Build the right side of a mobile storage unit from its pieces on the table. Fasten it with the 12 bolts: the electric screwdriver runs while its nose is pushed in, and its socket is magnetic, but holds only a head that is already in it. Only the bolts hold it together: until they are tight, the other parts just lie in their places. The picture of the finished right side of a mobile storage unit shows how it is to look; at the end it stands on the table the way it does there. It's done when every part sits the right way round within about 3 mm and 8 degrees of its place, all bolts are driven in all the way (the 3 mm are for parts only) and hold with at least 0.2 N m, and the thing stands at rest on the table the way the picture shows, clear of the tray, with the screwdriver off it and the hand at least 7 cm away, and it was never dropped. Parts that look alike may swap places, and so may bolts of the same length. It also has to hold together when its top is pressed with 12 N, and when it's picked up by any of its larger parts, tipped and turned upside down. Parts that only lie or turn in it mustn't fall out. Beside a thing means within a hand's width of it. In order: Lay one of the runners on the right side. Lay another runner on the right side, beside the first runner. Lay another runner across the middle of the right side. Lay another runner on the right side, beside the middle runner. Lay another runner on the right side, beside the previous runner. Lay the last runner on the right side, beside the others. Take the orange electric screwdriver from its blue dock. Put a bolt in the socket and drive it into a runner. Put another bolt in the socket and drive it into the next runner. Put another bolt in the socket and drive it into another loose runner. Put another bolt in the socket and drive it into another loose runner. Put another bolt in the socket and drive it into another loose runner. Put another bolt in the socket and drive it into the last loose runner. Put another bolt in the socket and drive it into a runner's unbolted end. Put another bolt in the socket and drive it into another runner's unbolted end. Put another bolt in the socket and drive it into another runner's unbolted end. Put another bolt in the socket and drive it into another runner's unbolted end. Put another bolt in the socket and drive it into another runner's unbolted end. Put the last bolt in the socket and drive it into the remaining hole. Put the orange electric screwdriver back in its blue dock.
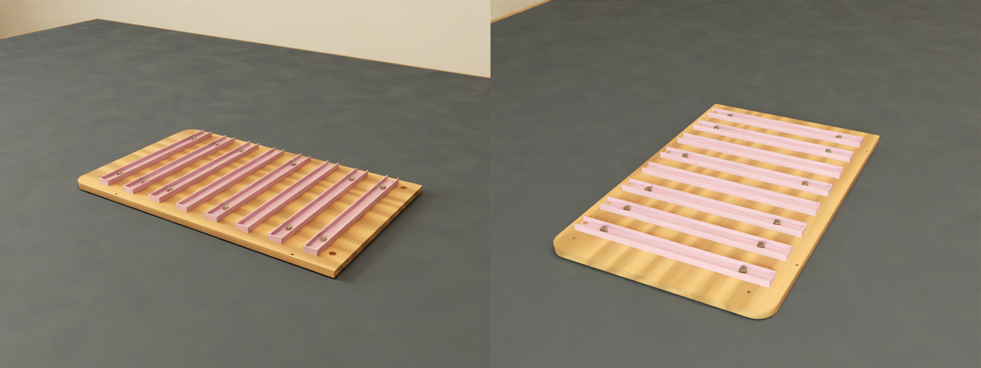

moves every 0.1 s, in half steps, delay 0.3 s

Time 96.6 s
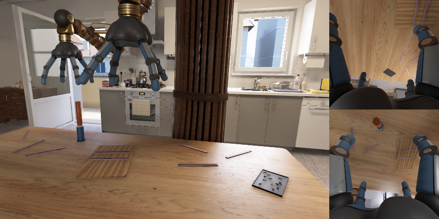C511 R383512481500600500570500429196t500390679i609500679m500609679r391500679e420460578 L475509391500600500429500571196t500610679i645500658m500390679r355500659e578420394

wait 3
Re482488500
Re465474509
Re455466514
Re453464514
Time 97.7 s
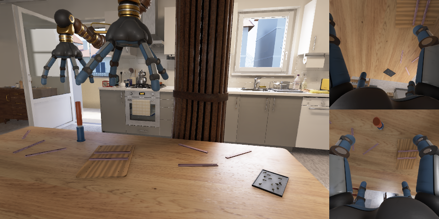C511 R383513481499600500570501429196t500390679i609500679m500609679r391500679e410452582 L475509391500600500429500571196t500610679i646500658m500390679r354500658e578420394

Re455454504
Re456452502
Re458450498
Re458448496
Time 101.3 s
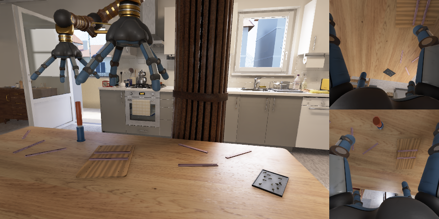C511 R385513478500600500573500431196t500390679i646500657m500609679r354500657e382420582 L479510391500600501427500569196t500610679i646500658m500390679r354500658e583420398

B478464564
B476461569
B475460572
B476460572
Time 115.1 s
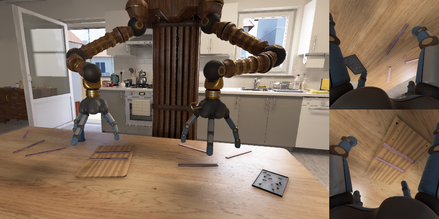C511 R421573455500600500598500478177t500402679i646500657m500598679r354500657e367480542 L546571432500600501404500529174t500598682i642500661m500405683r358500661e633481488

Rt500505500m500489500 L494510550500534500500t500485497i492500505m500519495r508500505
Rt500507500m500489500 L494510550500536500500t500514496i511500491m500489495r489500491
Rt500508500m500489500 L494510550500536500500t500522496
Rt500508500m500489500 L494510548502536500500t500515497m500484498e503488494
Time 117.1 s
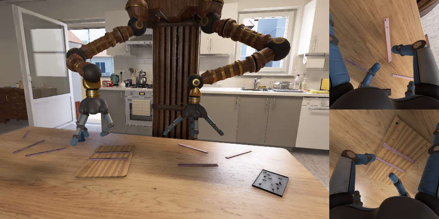C511 R421573455500600500598500478052t500459673i646500657m500530663r354500657e367480542 L538584483500600499508501600047t500539670i646500657m500473663r354500657e633473483

Rt500506499m500496500 L492510549500534500500t500495499
Rt500504499 L491510551500536500500t500496500e468496477
Rt500504500 L492510547500534500500t500496500
Rt500505500 L490510543502530500500t500499499m500501499
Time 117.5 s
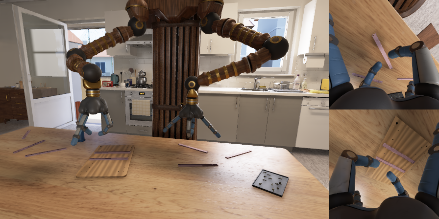C511 R421573455500600500598500478032t500472663i646500657m500523663r354500657e367480542 L536587494500600500535500594029t500527663i646500657m500479663r354500657e627472479

Rt500505500 L491508533502524500500t500496497i497500503m500507496r502500502
Rt500502499i499500501m500496498r501500501 L496504524500516500500t500493495i494500505m500512493r506500505
Rt500504497i494500505m500492495r506500505 Lt500490494i492500506m500515490r509500507
Rt500501500i501500500m500501500r499500500 Lt500493496i492500506m500509493r508500507
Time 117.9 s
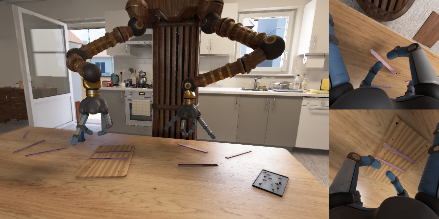C511 R421573455500600500598500478024t500477663i646500657m500520663r354500657e367480542 L533589504500600500557500582024t500524663i646500657m500480662r354500657e621473475

Rm500503501r499500499 L502500502t500503504i505500496m500490506r495500495
Li506500496
Lt500505505i507500495
L500498502i503500498
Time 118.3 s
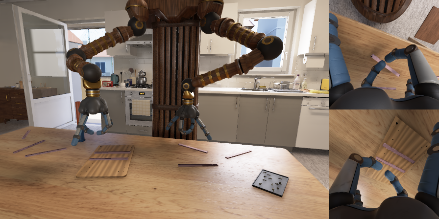C511 R421573455500600500598500478017t500480662i644500660m500517661r357500660e367480542 L533590506500600500561500579001t500514657i638500664m500494653r362500664e620473475

hold
hold
Li501500499
hold
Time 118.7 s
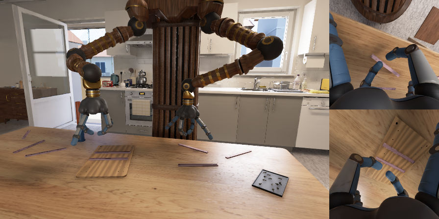C511 R421573455500600500598500478020t500480663i646500657m500520662r355500658e367480542 L533590506500600500561500579020t500520663i645500659m500481662r354500657e620473475

Li502500498
hold
hold
hold
hold
Li503500497
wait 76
L501502494
L501508486
L503516470500502500500
L502524454e491486487
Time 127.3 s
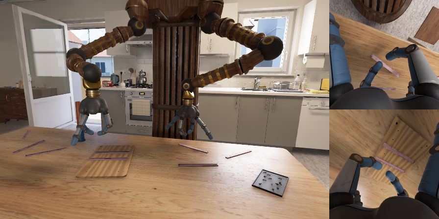C511 R421573455500600500598500478020t500480663i646500657m500520662r355500658e367480542 L533590505500600500561500579020t500520663i644500660m500480662r354500657e620473475

L501532448
L501540446
L503536464
L503526488500502502500
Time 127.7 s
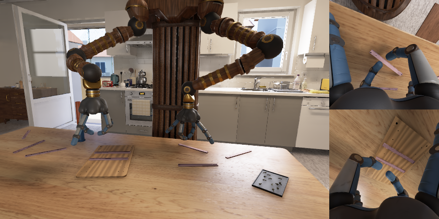C511 R421573455500600500598500478020t500480663i646500657m500520662r355500658e367480542 L533597494501600500561499579020t500520663i644500660m500480662r354500657e618471473

L502514502
hold
hold
Lt500499500i502500498m500501500
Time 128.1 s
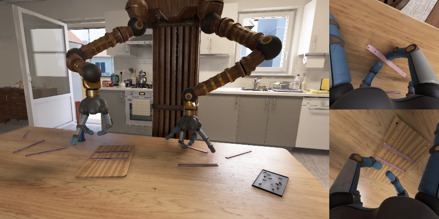C511 R421573455500600500598500478020t500480663i646500657m500520662r355500658e367480542 L533602491500600500562500578020t500520663i644500660m500480662r354500657e618473473

Lt500495500m500504500
hold
Lt500495500i503500497m500505500
Lt500495500m500505500
Lt500495500m500505500
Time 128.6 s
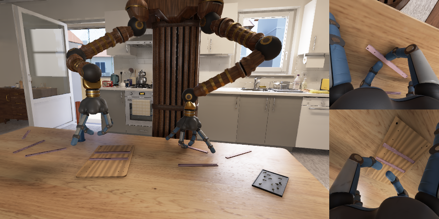C511 R421573455500600500598500478020t500480663i646500657m500520662r355500658e367480542 L533602491500600500562500578014t500516663i643500661m500483663r354500657e618473473

Lt500495500m500505500
Lt500499499i503500497m500502498r501500501
Lt500499498i501500499r502500502
Lr503500503
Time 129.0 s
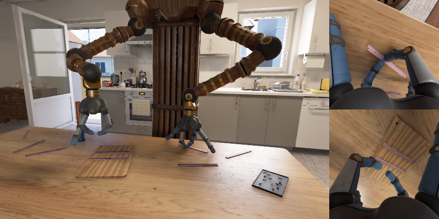C511 R421573455500600500598500478020t500480663i646500657m500520662r355500658e367480542 L533602491500600500562500578007t500512664i642500661m500486664r354500657e618473473

Li500500499r504500503
Li501500499r505500504
Li501500499r505500504
hold
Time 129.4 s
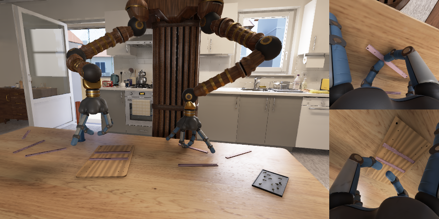C511 R421573455500600500598500478020t500480663i646500657m500520662r355500658e367480542 L533602491500600500562500578007t500513663i640500663m500486663r357500660e618473473

Lr503500503
hold
hold
hold
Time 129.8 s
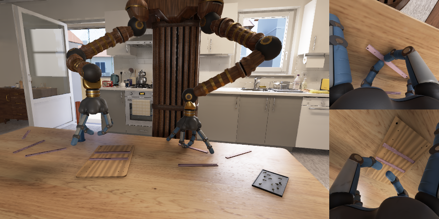C511 R421573455500600500598500478020t500480663i646500657m500520662r355500658e367480542 L533602491500600500562500578007t500513663i637500665m500486663r362500664e618473473

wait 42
Li503500498m500503498r501500501
L500496500i502500498r503500502
L500492500i501500499
L502484502t500498498
L500472502500498500500i496500503r502500501
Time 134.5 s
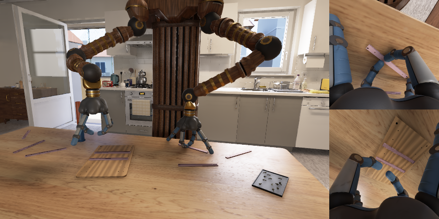C511 R421573455500600500598500478020t500480663i646500657m500520662r355500658e367480542 L533602491500600500562500578007t500513663i638500664m500486663r363500665e618473473

L496456500502496504500r502500501e511472493
L492452497505490510500
L487458491509484517500t500498499i497500502
R504498502498500498500 L481464486512480523500
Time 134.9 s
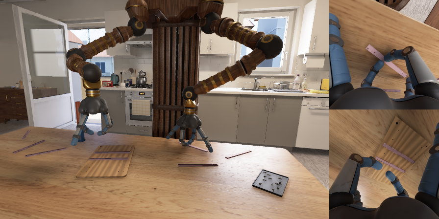C511 R421573455500600500598500478020t500480663i646500657m500520662r355500658e367480542 L533597491499600500561500579007t500513663i637500665m500486663r367500668e620469473

R508496505496498496500 L479466484512478527500
R515492507495494490500 L479466486512476527500i498500501
R527490512492490479500 L477466486512476527500
R535488515490488473500 L477468486514478527500e540494528
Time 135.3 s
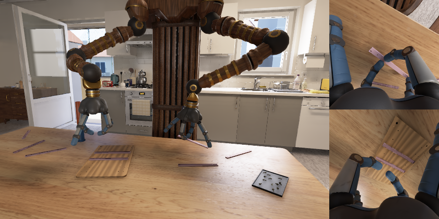C511 R421573456501600499598499479021t500480663i646500657m500520662r355500658e366481543 L529588489485599506550502586007t500513663i633500668m500486663r368500668e631466478

R537488515489488471500 L477468486512478527500
R539488515487486469500 L477468484512478525500
R541488516487486469500 L479468486514478525500
R541488516487486469500 L479470488516480527500
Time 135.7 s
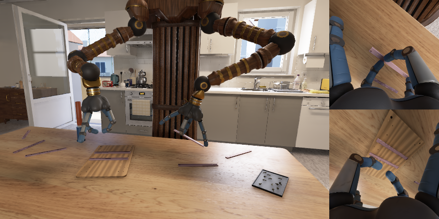C511 R428571458517598494597482487021t500480663i646500657m500520662r355500658e364485553 L523580485464593511533502594007t500513663i632500668m500486663r368500668e641466486

R539488515487488469500 L477470486520480526500
R539488515487488469500 L473472484522482524500
R539488515487488469500e515530537 L471476483522484524500
R539488513487488469500 L471478483522484524500
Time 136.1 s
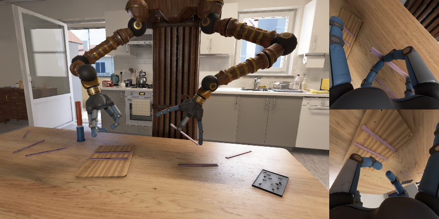C511 R438568461540591487591459500021t500480663i646500657m500520662r355500658e365492564 L517573482445582513517496598007t500512663i632500668m500486663r368500668e647466492

R541486514485488469500 L474478482522484524500
R541488516483490470500 L473476484524486524500
R541488516483490470500 L471474483524486524500
R541490516483490470500 L469476483524486524500
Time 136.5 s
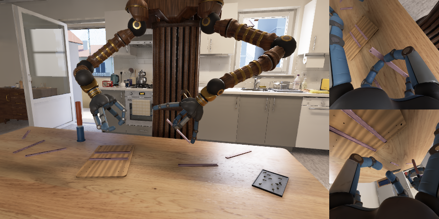C511 R448565463562577484579440514021t500480663i646500657m500520662r355500658e369499573 L510567477429568518506481598007t500512663i632500668m500486663r368500668e648474498

R541490514483492470500 L469478483526488524500
R541490514483492470500 L468478481526490524500
R543490516481492470500 L468478481526492522500
R543492516481494470500e554542523 L467478485526492522500
